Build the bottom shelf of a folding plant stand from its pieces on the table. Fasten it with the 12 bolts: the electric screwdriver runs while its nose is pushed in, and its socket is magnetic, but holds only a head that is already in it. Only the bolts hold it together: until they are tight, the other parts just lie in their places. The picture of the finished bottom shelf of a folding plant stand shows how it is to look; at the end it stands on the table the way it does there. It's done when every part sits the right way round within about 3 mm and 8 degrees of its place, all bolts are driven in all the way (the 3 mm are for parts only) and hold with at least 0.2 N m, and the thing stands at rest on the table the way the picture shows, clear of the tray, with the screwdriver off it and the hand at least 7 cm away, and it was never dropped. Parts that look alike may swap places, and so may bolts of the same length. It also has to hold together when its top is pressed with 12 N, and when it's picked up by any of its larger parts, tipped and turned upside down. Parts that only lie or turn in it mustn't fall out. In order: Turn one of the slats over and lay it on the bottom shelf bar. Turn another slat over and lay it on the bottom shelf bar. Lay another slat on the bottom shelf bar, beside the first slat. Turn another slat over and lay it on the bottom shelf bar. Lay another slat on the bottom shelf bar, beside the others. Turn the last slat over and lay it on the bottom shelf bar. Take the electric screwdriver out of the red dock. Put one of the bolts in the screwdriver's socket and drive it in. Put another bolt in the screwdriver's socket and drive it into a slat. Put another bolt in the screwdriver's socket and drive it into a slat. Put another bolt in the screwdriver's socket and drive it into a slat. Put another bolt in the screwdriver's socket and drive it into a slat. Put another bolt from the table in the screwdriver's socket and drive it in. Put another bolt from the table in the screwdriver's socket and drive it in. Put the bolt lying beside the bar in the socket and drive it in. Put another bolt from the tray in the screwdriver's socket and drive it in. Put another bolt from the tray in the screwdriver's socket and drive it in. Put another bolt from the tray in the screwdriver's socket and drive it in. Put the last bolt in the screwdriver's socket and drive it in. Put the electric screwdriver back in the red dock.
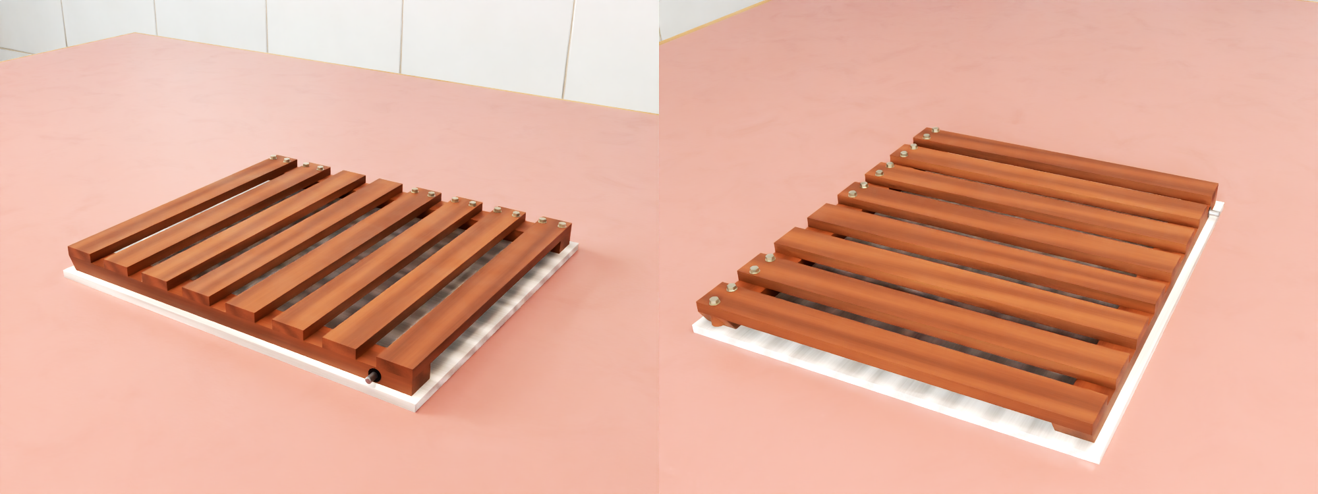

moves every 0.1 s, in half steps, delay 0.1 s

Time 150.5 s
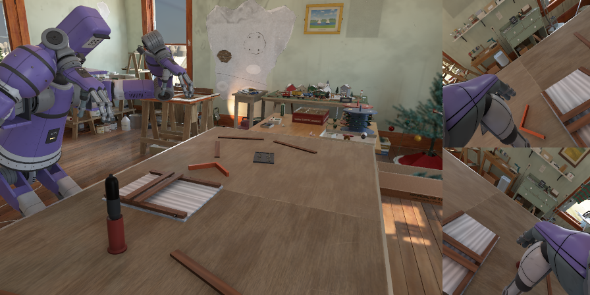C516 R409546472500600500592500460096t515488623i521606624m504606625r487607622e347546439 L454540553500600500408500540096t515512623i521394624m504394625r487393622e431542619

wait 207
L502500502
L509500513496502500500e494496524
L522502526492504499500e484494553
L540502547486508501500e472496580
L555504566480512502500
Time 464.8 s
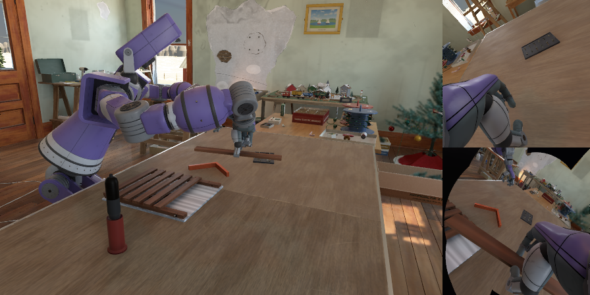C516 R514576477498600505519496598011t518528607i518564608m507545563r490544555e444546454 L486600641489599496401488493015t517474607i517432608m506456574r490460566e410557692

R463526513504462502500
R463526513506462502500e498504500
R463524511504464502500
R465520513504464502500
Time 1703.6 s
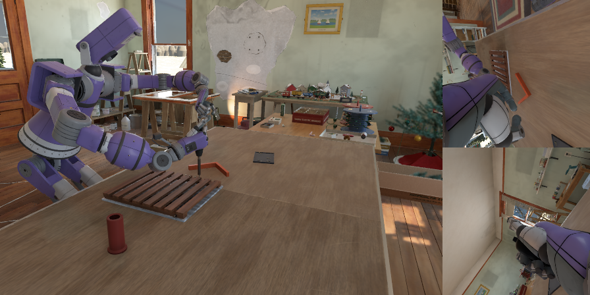C516 R482566534517466592597487477000t567595579i521534577m506529563r489528559e385558483 L489574619572559463562470572002t517466607i518440608m506456574r490460566e415542698

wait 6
R500500500
hold
hold
R500500502
hold
hold
hold
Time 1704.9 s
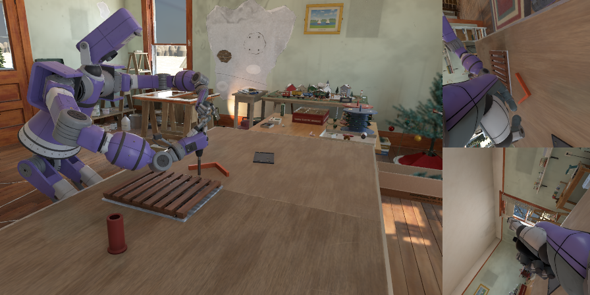C516 R482566534517466593597487478000t567595579i521534577m506529563r489528559e386559483 L489574619572559463562470572002t517466607i518440608m506456574r490460566e415542698

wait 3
R500500500
R500504500
R500508500
R500510500
R500512500e506500504
R500514500
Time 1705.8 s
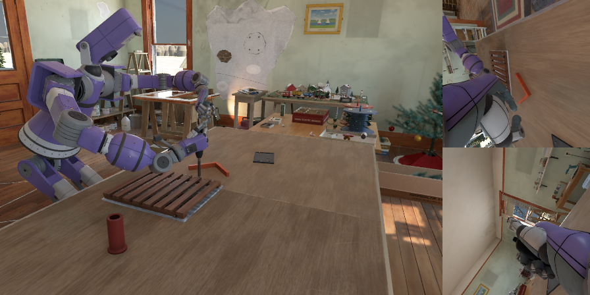C516 R482568534517466592597487478000t567595579i521534577m506529563r489527559e386559483 L489574619572559463562470572002t517466607i518440608m506456574r490460566e415542698

R500516500
R500518500
R500516500
hold
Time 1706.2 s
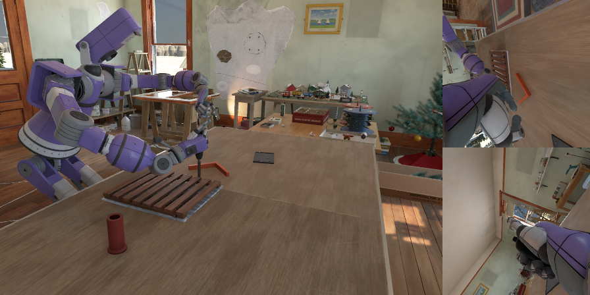C516 R482569534517466593597486478000t567595579i521535577m506529563r489527559e387559484 L489574619572559463562470572002t517466607i518440608m506456574r490460566e415542698

R500514498
R500514498
hold
hold
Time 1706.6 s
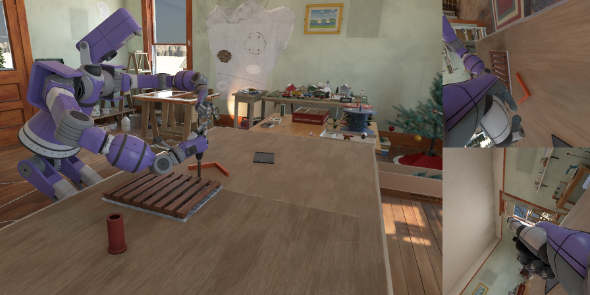C516 R482570534517467593597486478000t567595579i521535577m506529563r489527559e387559484 L489574619572559463562470572002t517466607i518440608m506456574r490460566e415542698

hold
R500514498
hold
hold
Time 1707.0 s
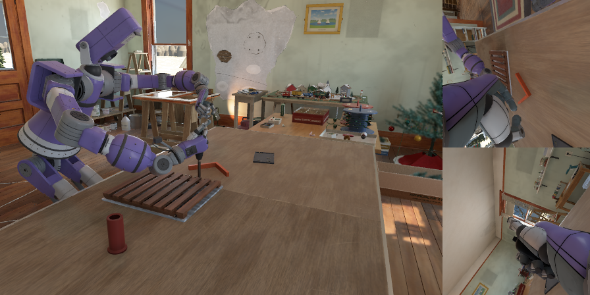C516 R482570534517467593597486478000t567595579i521535577m506529563r489527559e387560484 L489574619572559463562470572002t517466607i518440608m506456574r490460566e415542698

R500514498
hold
R500514498
hold
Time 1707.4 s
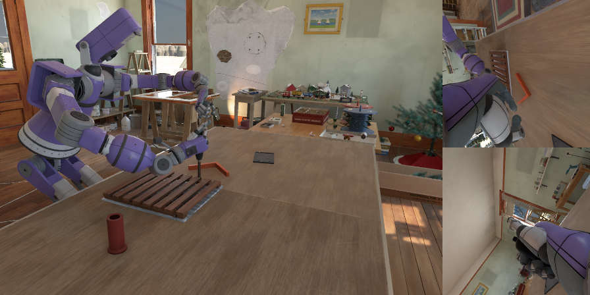C516 R482570534517467593597486478000t567595579i521535577m506529563r489527559e387560484 L489574619572559463562470572002t517466607i518440608m506456574r490460566e415542698

hold
hold
hold
hold
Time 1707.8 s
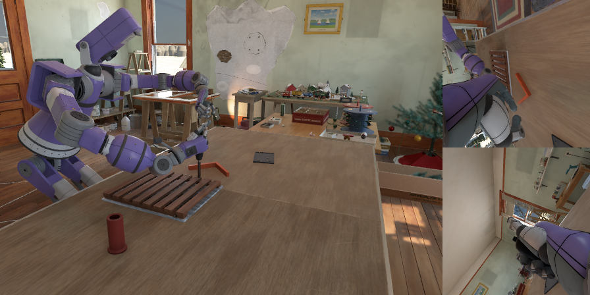C516 R482570534517467593597486478000t567595579i521535577m506529563r489527559e387560484 L489574619572559463562470572002t517466607i518440608m506456574r490460566e415542698

hold
hold
R500514498
hold
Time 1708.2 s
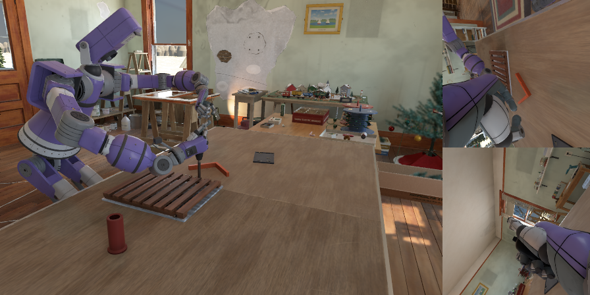C516 R482570534517467593597486478000t567595579i521535577m506529563r489527559e387560484 L489574619572559463562470572002t517466607i518440608m506456574r490460566e415542698

hold
hold
hold
hold
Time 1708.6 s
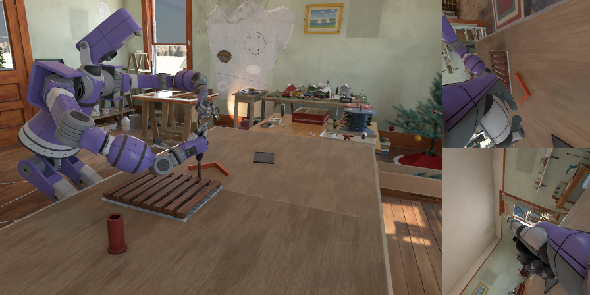C516 R482570534517467593597486478000t567595579i521535577m506529563r489527559e387560484 L489574619572559463562470572002t517466607i518440608m506456574r490460566e415542698

R500514498
hold
hold
hold
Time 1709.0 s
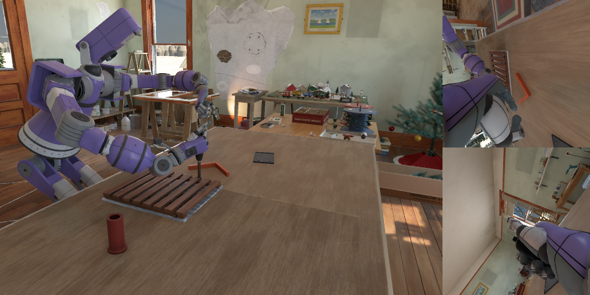C516 R482571534517467593597486478000t567595579i521535577m506529563r489527559e387560484 L489574619572559463562470572002t517466607i518440608m506456574r490460566e415542698

hold
hold
hold
hold
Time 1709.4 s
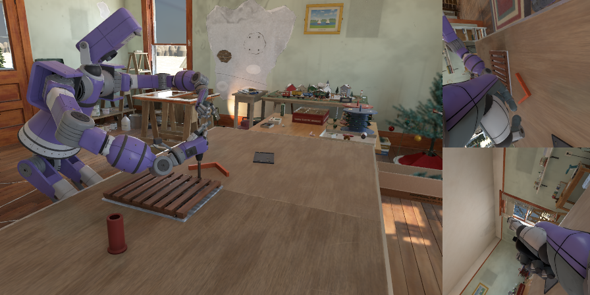C516 R482571534517467593597486478000t567595579i521535577m506529563r489527559e387560484 L489574619572559463562470572002t517466607i518440608m506456574r490460566e415542698

hold
hold
hold
hold
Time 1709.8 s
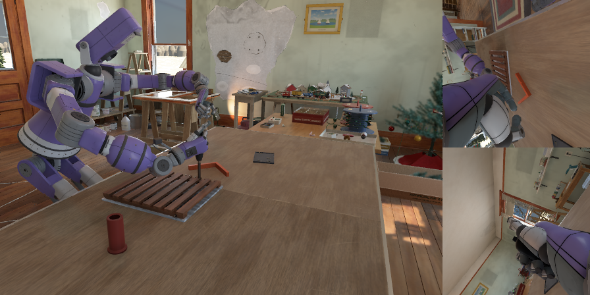C516 R482571534517467593597486478000t567595579i521535577m506529563r489527559e387560484 L489574619572559463562470572002t517466607i518440608m506456574r490460566e415542698

Rr499501498
R500512498
hold
hold
hold
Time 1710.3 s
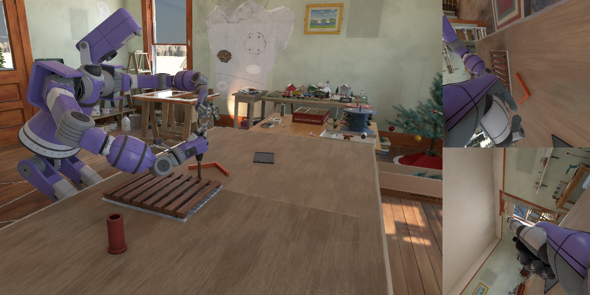C516 R482571534516467593597486478000t567595579i521535577m506529563r489527559e387560484 L489574619572559463562470572002t517466607i518440608m506456574r490460566e415542698

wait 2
R500508498502498502500
R500506498502496502500
R498504498502496500500
R498502498502496500500
hold
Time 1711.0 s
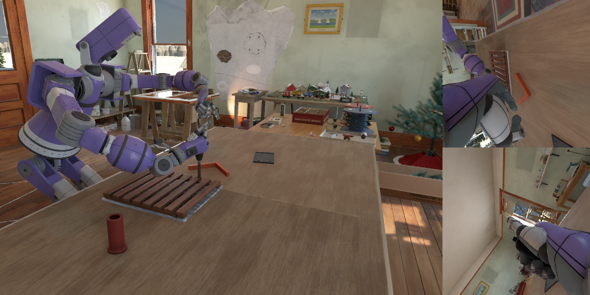C516 R482570534515467593597486480000t567595579i521535577m506529563r489527559e387560484 L489574619572559463562470572002t517466607i518440608m506456574r490460566e415542698

hold
R500506500
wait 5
R500504500
R500496500
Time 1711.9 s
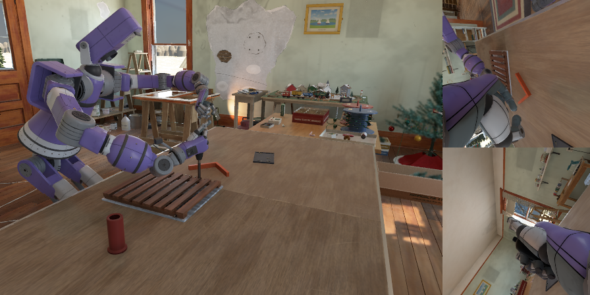C516 R482570534514466593597486481000t567595579i521535577m506529563r489527559e387559484 L489574619572559463562470572002t517466607i518440608m506456574r490460566e415542698

R500492500
hold
R498494500
hold
